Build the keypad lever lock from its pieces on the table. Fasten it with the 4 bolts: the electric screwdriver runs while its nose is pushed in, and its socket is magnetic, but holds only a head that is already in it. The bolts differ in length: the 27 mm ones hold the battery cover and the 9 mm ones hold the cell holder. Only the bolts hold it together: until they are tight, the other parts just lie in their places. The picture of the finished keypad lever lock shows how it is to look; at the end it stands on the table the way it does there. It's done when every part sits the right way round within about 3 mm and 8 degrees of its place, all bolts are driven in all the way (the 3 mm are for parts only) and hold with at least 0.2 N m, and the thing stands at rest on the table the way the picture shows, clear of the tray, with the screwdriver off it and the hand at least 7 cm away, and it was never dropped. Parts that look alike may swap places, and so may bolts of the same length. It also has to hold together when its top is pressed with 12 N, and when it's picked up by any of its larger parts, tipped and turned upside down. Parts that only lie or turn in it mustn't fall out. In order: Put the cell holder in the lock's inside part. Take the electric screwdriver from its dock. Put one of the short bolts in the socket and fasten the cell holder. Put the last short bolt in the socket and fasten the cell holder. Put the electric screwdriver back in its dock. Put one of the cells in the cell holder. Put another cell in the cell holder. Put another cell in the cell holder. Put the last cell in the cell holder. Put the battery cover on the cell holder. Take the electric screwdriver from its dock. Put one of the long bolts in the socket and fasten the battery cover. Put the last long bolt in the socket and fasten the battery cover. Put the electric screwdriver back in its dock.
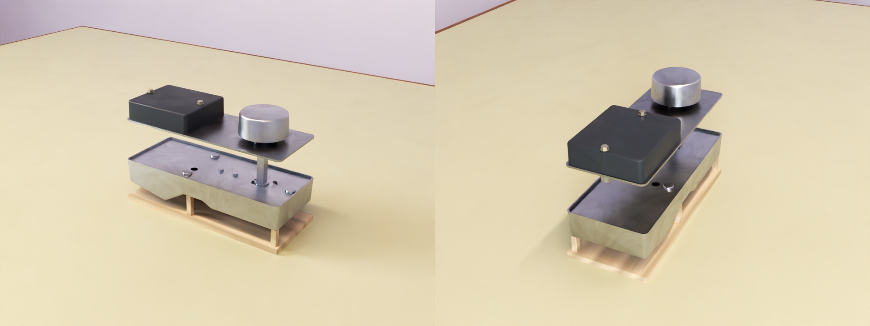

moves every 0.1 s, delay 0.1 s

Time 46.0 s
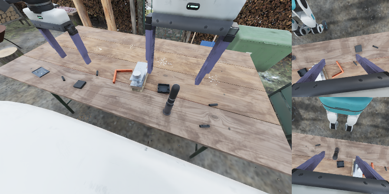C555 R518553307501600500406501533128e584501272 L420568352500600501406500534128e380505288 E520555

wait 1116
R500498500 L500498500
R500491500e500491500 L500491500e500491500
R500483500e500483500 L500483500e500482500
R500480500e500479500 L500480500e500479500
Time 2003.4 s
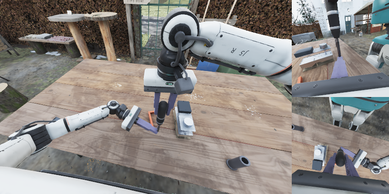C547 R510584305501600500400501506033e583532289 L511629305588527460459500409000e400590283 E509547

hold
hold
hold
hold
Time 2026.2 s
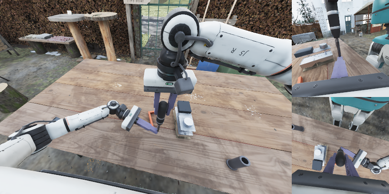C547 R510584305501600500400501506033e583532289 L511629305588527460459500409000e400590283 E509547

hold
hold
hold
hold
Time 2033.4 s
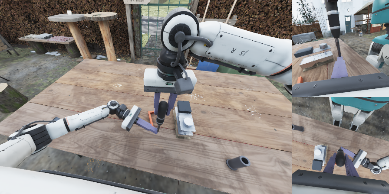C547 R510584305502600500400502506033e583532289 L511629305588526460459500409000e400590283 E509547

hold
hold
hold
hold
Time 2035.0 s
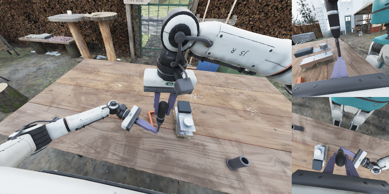C547 R510584305502600500400502506033e583532289 L511629305588527460459500409000e400590283 E509547

hold
hold
hold
hold
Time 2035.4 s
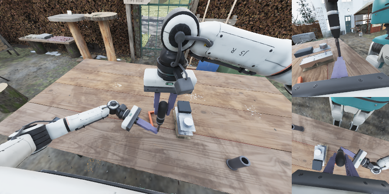C547 R510584305501600500400501506033e583533289 L511629305588527460459500409000e400590283 E509547

hold
hold
hold
hold
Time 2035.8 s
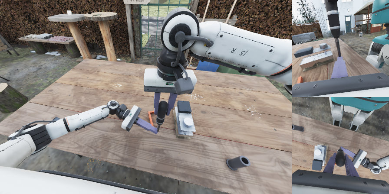C547 R510584305501600500400501506033e583532289 L511629305588527460459500409000e399590283 E509547

hold
hold
hold
hold
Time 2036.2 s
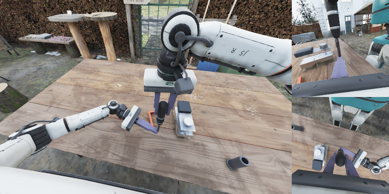C547 R510584305501600500400501506033e583532289 L511629305588527460459500409000e400590283 E509547

hold
hold
hold
hold
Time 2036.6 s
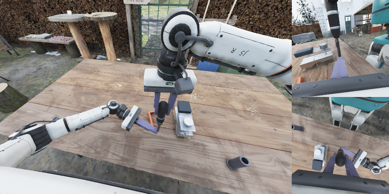C547 R510584305501600500400501506033e583532289 L511629305588527460459500409000e400590283 E509547

hold
hold
hold
hold
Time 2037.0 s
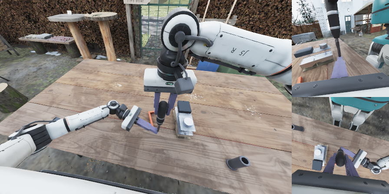C547 R510584305501600500400501506033e583532289 L511629305588527460459500409000e399590283 E509547

hold
hold
hold
hold
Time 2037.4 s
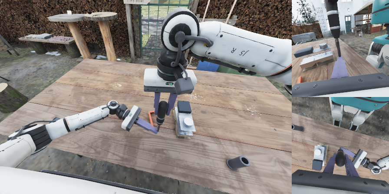C547 R510584305501600500400501506033e583532289 L511629305588527460459500409000e400590283 E509547

hold
hold
hold
hold
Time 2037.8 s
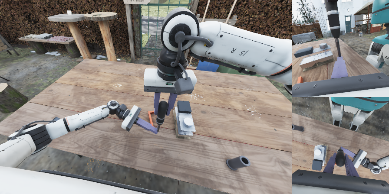C547 R510584305501600500400501506033e583532289 L511629305588527460459500409000e399590283 E509547

hold
hold
hold
hold
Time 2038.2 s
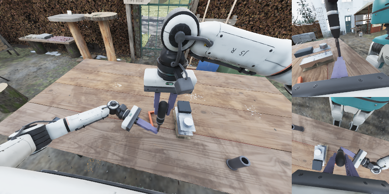C547 R510584305501600500400501506033e583532289 L511629305588526460459500409000e400590283 E509547

hold
hold
hold
hold
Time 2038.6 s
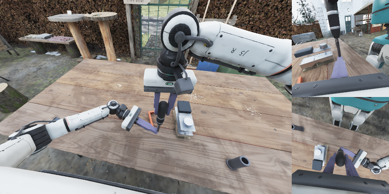C547 R510584305502600500400502506033e583532289 L511629305588527460459500409000e400590283 E509547

hold
hold
hold
hold
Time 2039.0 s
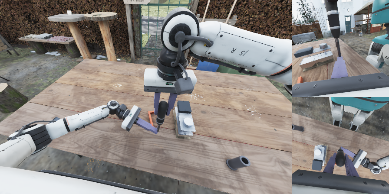C547 R510584305501600500400501506033e583532289 L511629305588527460459500409000e400590283 E509547

hold
hold
hold
hold
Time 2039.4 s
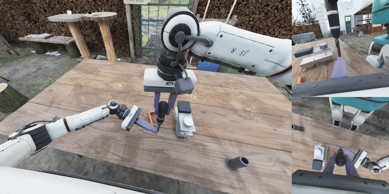C547 R510584305502600500400502506033e583532289 L511629305588526460459500409000e400590283 E509547

hold
hold
hold
hold
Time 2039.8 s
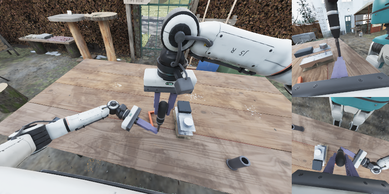C547 R510584305502600500400502506033e583532289 L511629305588527460459500409000e400590283 E509547

hold
hold
hold
hold
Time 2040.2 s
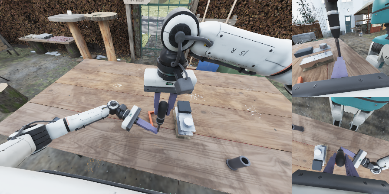C547 R510584305502600500400502506033e583532289 L511629305588527460459500409000e399590283 E509547

hold
hold
hold
hold
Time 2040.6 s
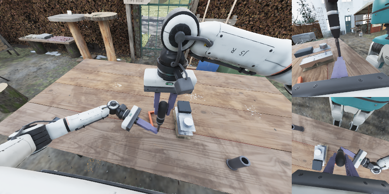C547 R510584305501600500400501506033e583532289 L511629305588527460459500409000e399590283 E509547

hold
hold
hold
hold
